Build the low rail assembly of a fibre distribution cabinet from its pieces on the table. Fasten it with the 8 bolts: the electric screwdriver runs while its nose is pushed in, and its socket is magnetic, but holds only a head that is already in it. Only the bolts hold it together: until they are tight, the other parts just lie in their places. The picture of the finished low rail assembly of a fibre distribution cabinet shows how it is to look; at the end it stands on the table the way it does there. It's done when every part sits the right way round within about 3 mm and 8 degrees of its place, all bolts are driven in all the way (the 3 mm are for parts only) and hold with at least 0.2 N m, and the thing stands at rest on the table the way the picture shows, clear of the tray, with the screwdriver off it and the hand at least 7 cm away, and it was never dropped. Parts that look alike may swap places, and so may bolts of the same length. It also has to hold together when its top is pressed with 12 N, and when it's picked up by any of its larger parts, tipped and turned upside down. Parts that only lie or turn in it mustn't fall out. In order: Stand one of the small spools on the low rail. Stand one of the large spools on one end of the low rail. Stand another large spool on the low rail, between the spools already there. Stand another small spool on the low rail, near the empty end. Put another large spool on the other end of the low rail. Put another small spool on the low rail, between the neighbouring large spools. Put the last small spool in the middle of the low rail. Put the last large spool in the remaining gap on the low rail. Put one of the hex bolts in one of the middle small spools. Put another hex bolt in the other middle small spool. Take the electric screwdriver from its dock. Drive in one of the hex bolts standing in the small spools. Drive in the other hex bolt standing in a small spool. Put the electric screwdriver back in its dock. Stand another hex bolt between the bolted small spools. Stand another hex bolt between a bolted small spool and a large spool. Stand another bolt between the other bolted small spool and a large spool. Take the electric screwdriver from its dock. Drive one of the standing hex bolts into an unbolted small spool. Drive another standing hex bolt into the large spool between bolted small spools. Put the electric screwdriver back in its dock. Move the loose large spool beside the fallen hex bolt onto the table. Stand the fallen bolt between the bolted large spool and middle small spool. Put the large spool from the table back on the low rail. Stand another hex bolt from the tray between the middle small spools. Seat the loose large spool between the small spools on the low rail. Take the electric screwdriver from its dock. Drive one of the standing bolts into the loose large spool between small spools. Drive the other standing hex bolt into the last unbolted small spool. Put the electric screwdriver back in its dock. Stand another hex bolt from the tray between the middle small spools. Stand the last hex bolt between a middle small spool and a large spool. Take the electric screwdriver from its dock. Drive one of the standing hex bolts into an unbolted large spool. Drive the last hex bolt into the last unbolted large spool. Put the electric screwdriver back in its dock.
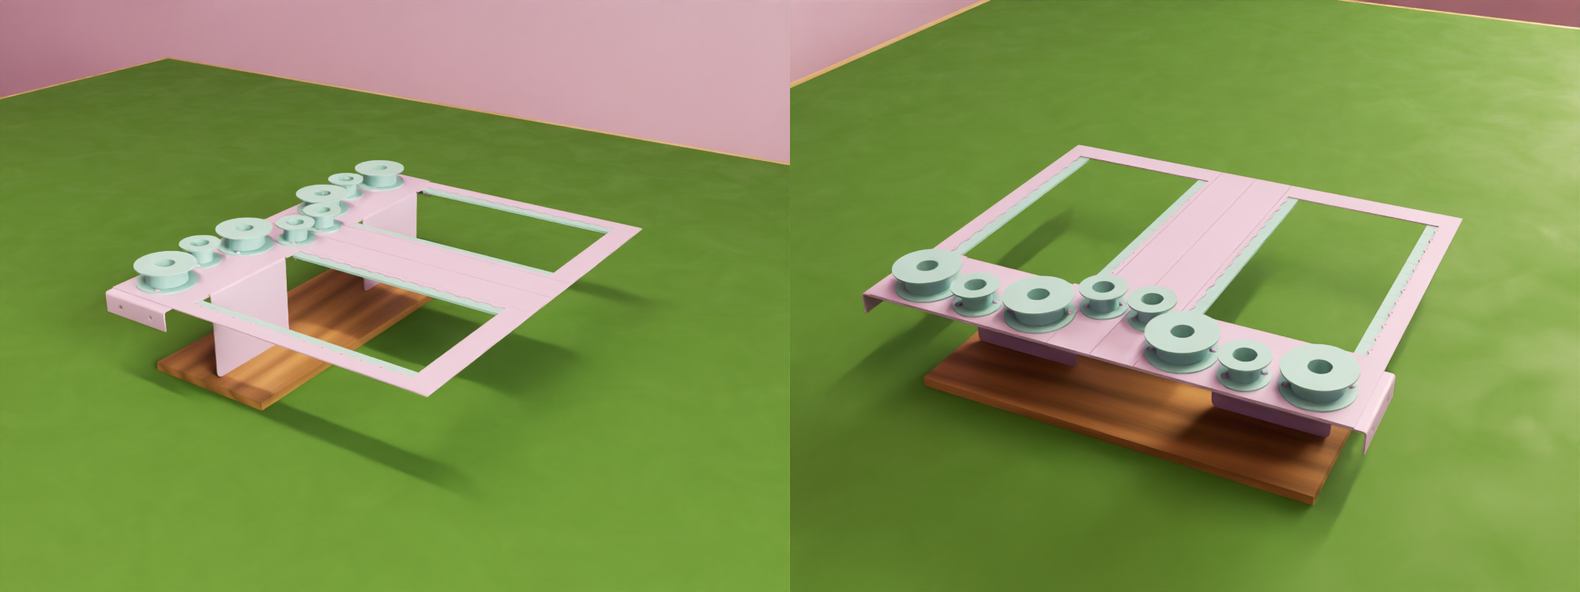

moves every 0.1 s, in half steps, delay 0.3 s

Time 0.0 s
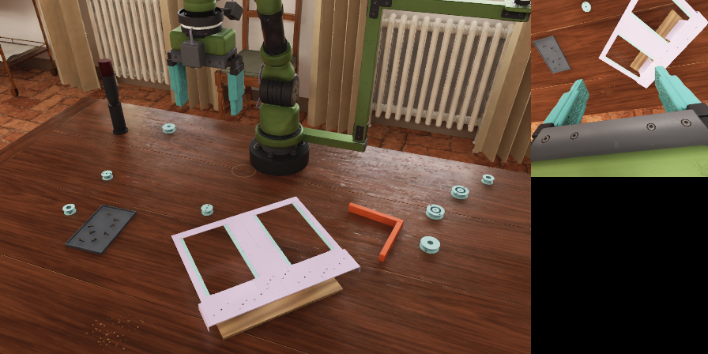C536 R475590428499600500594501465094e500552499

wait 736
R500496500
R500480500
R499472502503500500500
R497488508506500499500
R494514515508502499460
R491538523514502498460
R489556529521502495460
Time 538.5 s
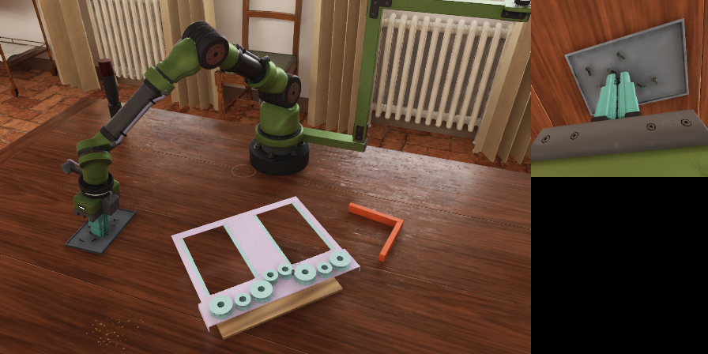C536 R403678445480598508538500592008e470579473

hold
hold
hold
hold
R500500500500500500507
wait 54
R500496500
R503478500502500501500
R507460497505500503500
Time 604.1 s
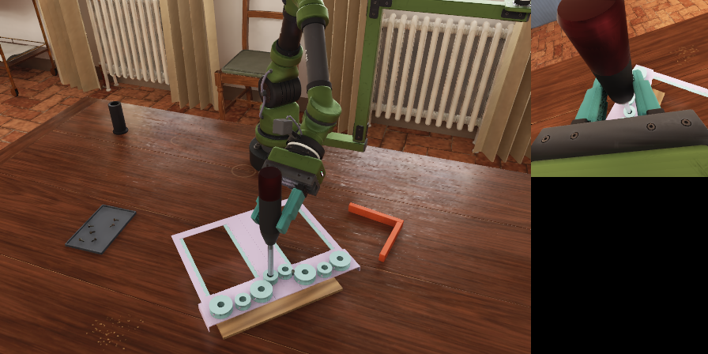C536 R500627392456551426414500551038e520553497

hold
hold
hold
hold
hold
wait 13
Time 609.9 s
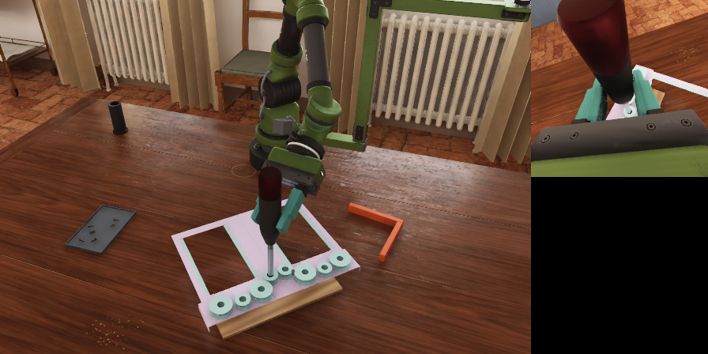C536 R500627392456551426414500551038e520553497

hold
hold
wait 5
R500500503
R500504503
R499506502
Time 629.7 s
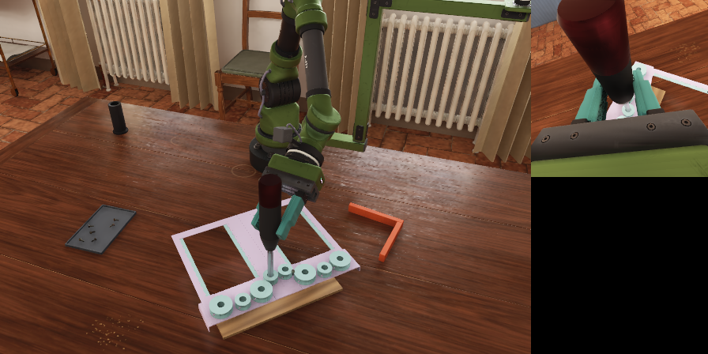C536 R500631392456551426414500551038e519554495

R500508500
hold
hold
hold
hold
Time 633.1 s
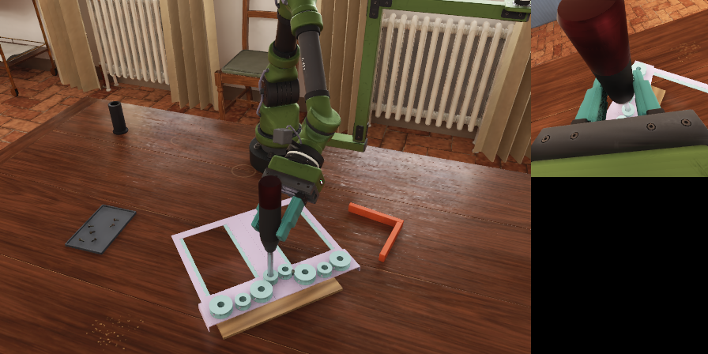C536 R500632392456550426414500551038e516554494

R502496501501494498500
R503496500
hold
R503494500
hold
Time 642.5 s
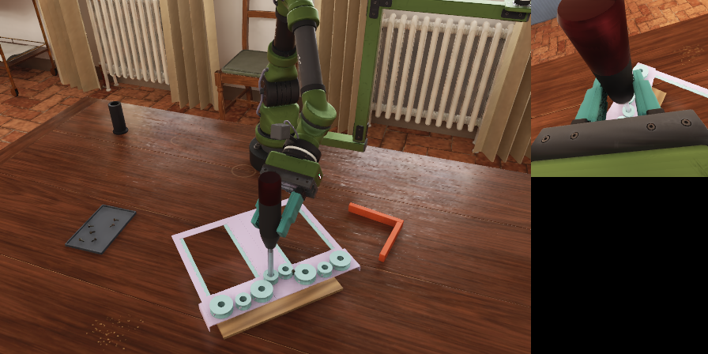C536 R500630392460551424412500547038e514553496

R509478501
R518486503500502500500
R527492507500504500500
R534496507499506502500
R535498505
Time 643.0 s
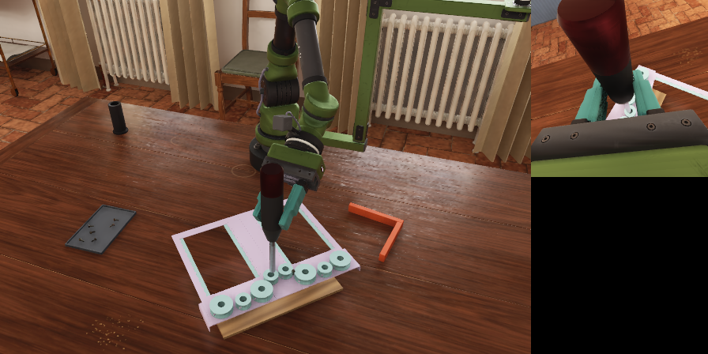C536 R501625392460551424412500547038e514552499

R529502503500504500500
R518504503
R510506502
R504504501
hold
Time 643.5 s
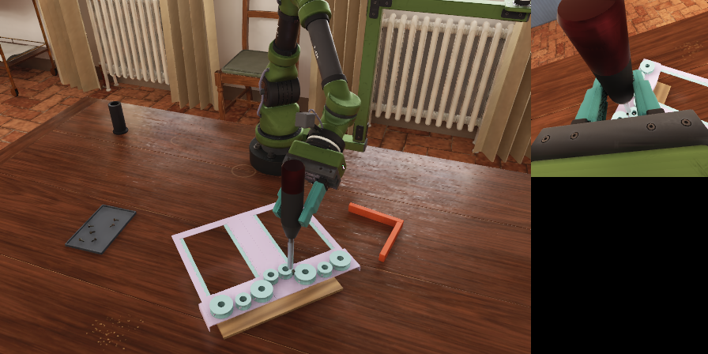C536 R510625393456551426414500551038e516552498

R500500500
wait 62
R500500500
R502502501
R502504501
R502504501
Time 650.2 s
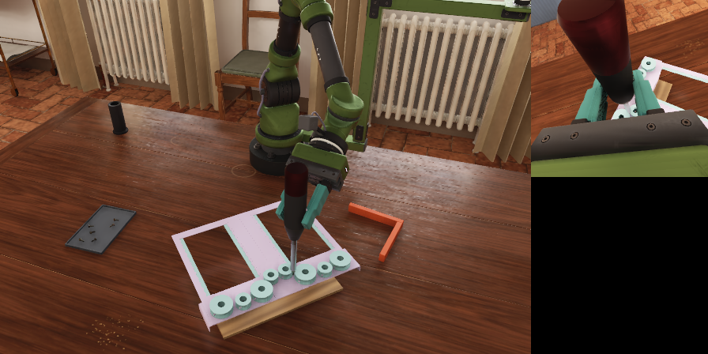C536 R511627393456551426414500551038e517553497

R500504500
hold
hold
hold
hold
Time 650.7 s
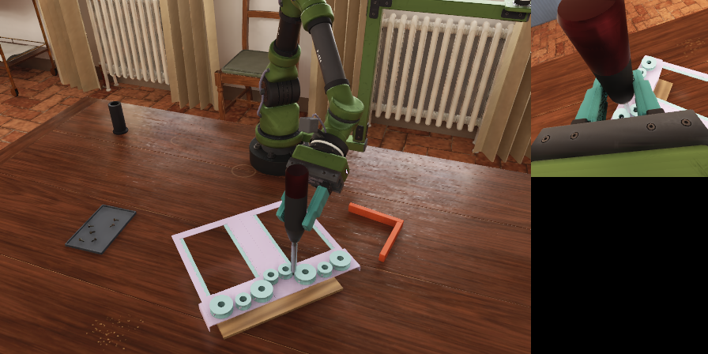C536 R511628393456551426414500551038e517553496

hold
hold
hold
hold
hold
hold
hold
hold
hold
hold
hold
hold
hold
hold
hold
hold
hold
hold
hold
hold
R500500500
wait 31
R500504500
R500508503
R500508503
R500510503
hold
hold
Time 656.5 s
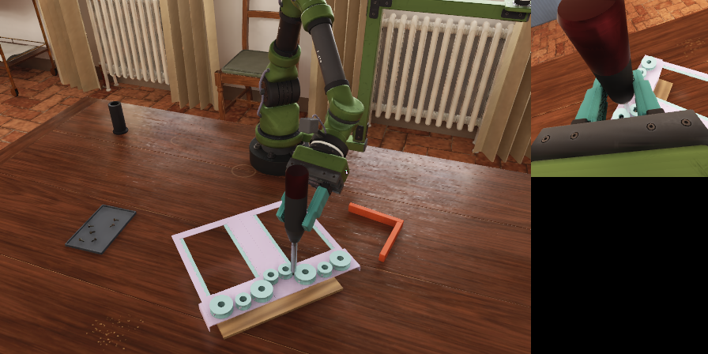C536 R511628394456551426414500551038e517553496

hold
R500504500
R500502500
R500500500
hold
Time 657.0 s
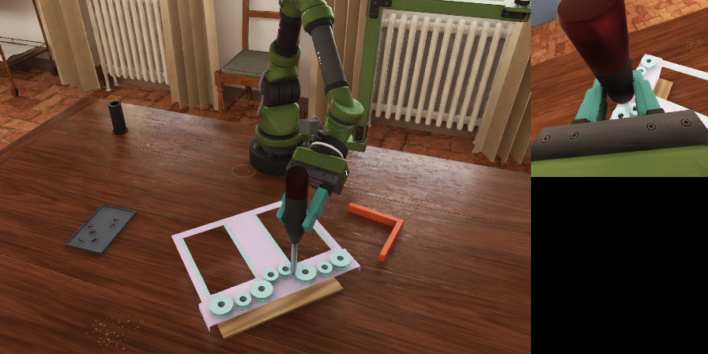C536 R511629394456551426414500551038e517553496

hold
hold
hold
hold
hold
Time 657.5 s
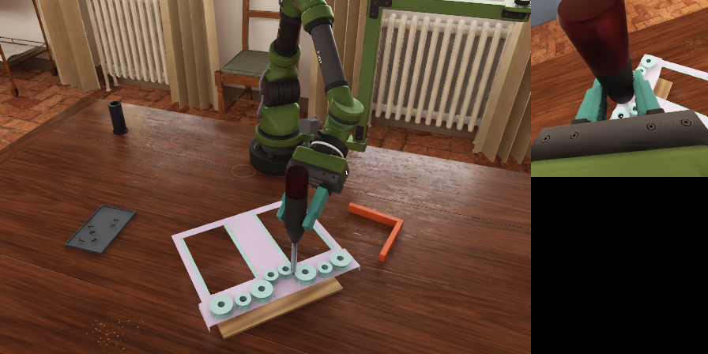C536 R511629394456551426414500551038e517553496

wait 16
R500500500
R501496498
R500494497
R500494497
R499492494
R499490494
R499492494
R497490493
R497488493
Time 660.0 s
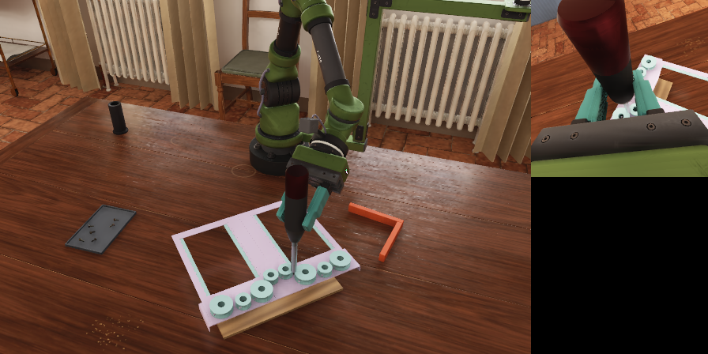C536 R511628393457552426414500551038e517553496

R496484499
R494484505
R490490510
R489496512
R489502512
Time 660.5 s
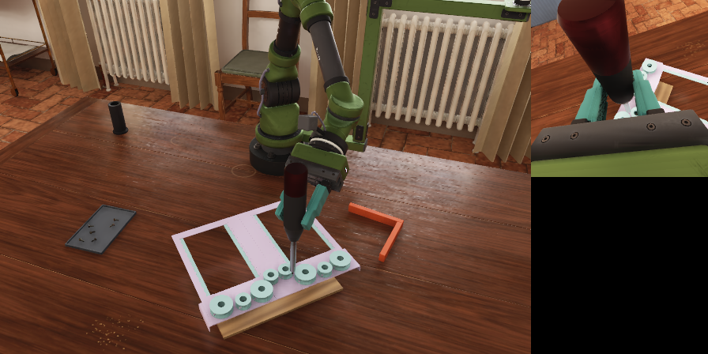C536 R510626392456551426414500551038e517553497

R492508511499502502500
R495510507
R500510503
R502506501
R503504500
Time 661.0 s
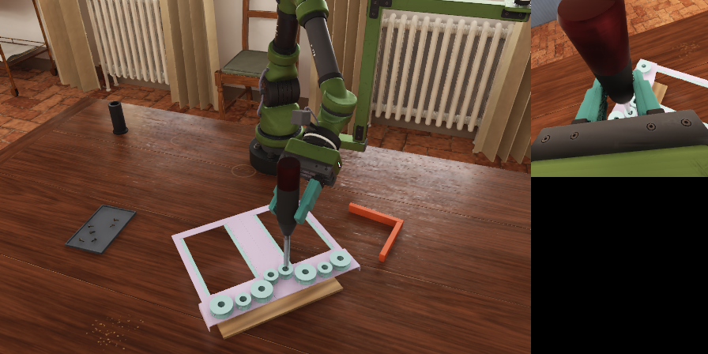C536 R508625395456551426414500551038e516552499

hold
R500498500
hold
hold
hold
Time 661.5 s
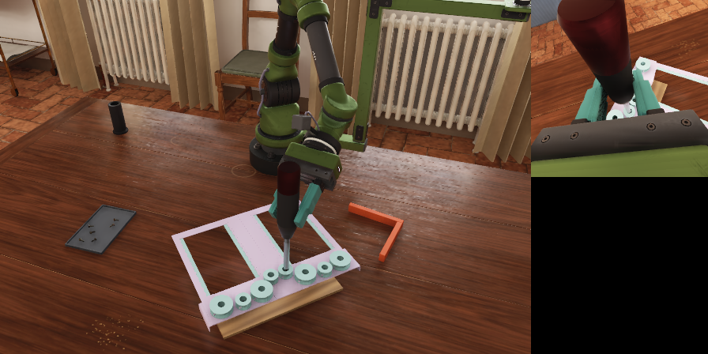C536 R508627395456551426414500551038e516552498

hold
hold
hold
hold
hold
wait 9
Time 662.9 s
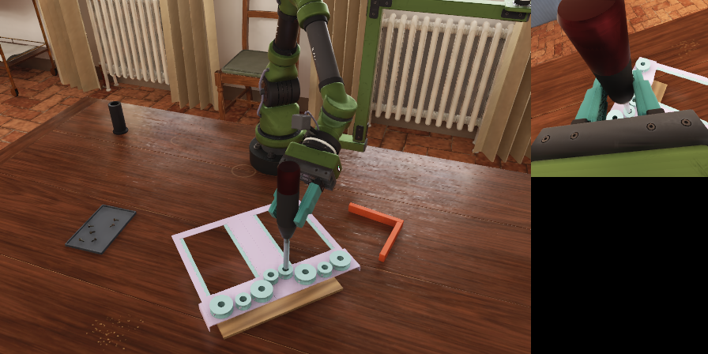C536 R508627395456551426414500551038e516552498

hold
hold
hold
hold
hold
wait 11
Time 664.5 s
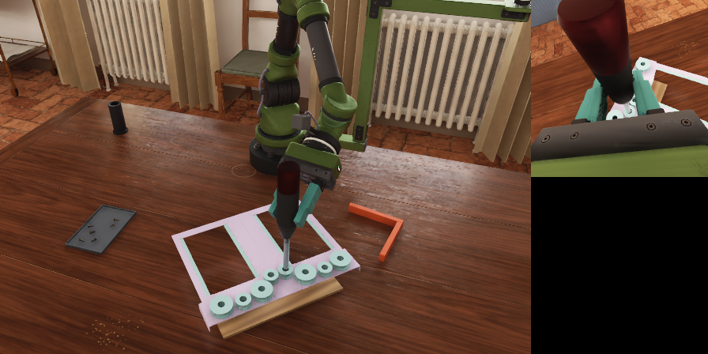C536 R508627395456551426414500551038e516552498

hold
hold
hold
hold
hold
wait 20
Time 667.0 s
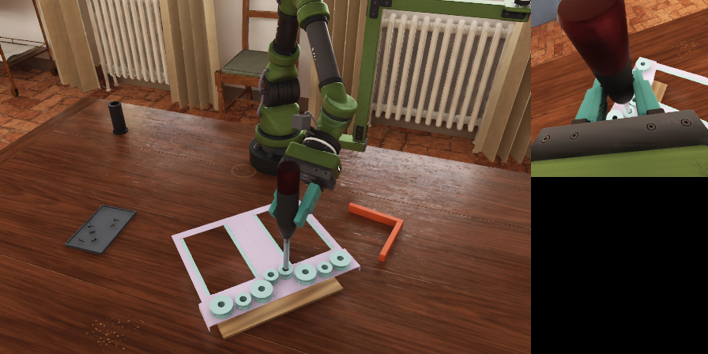C536 R508627395456551426414500551038e516552498

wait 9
R500500500
R500502500
R499504502
R499504502
R500504500
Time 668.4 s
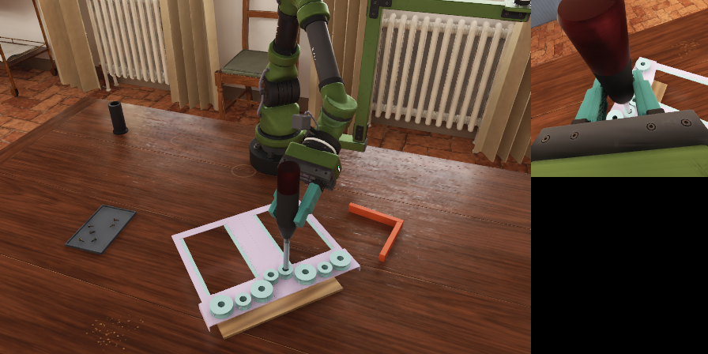C536 R508627395456551426414500551038e516552498

R500504500
R500504500
R500504500
R500504500
R502506501
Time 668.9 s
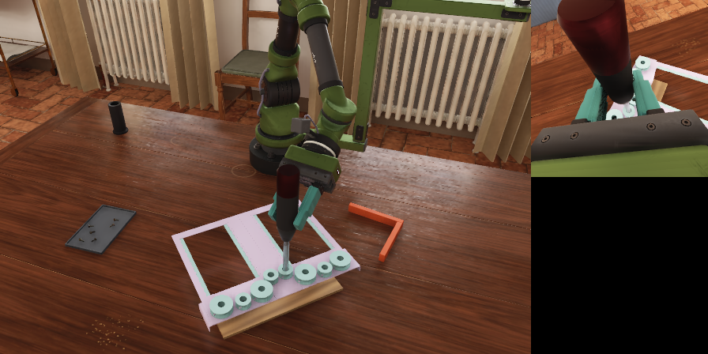C536 R507629395456551426414500551038e516552497

R502506501
R500508500
R500506500
hold
R500502500
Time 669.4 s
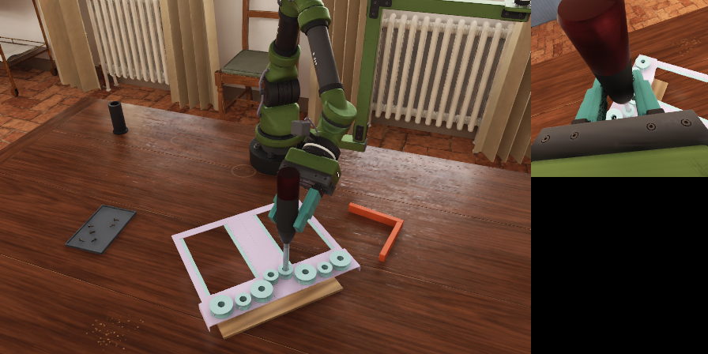C536 R508630395455551426414500551038e517553497

hold
R500504500
hold
hold
hold
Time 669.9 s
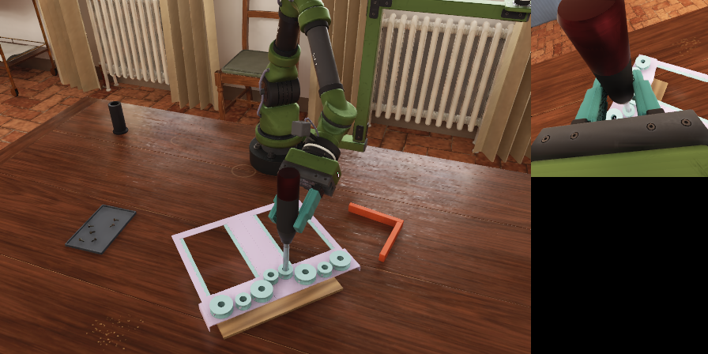C536 R508630395455551426414500551038e517553496

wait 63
R500506500
R500508500
R500508500
R500508500
R500508500
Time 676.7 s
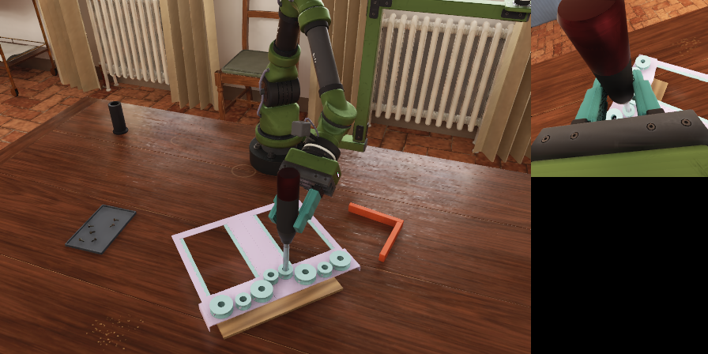C536 R508630395455551426414500551038e517553496

R500508500
R500508500
R500508500
R500510500
hold
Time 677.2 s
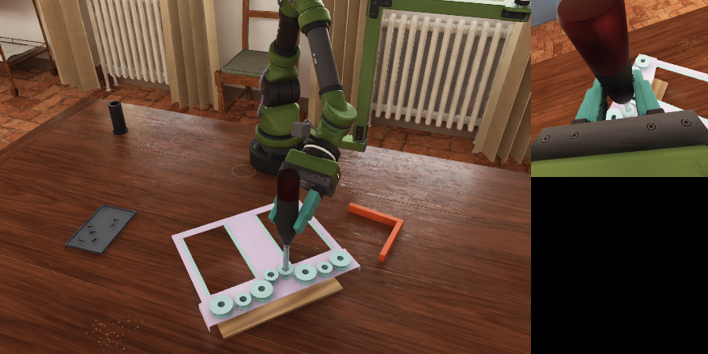C536 R508631395455551426414500552038e517553496

hold
hold
hold
R500508500
hold
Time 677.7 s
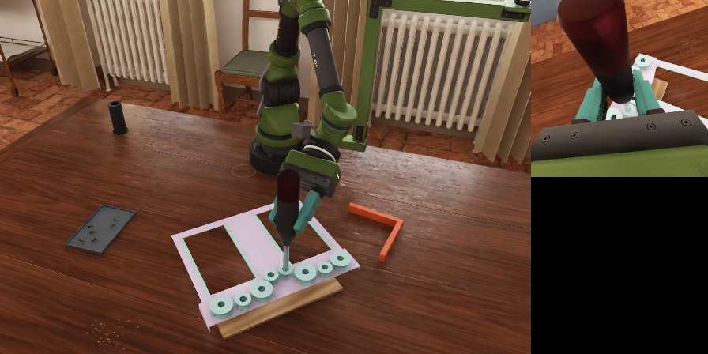C536 R508631395455550426414499551038e517553496

R500510500
hold
hold
hold
hold
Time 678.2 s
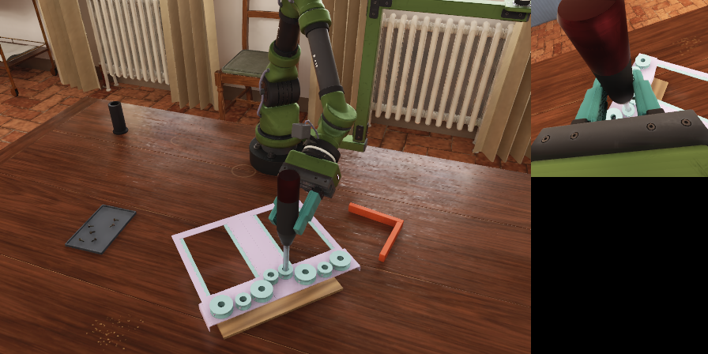C536 R508631395455550426414499551038e517553496

hold
hold
R500510500
hold
hold
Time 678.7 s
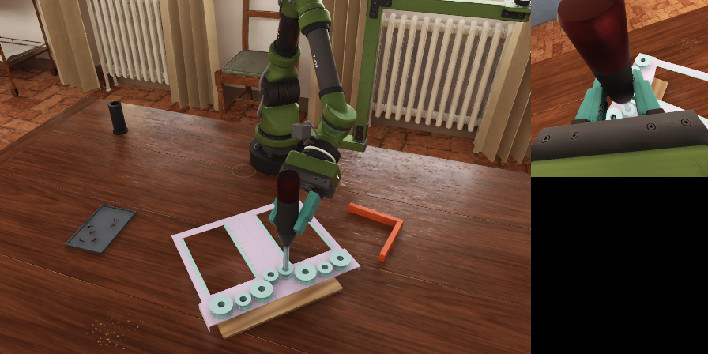C536 R508632395455550426414499551038e517553496

hold
hold
hold
hold
R500510500
